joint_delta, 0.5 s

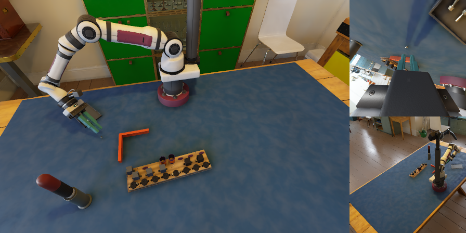R joints 82 64 71 3 95 -14, 183 -370 46, 45 52 -72, -87 45 -22, 11. Camera 654 -95 614, -63 9 -77, 18 98 -3

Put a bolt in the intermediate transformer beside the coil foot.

R558567459557585550500
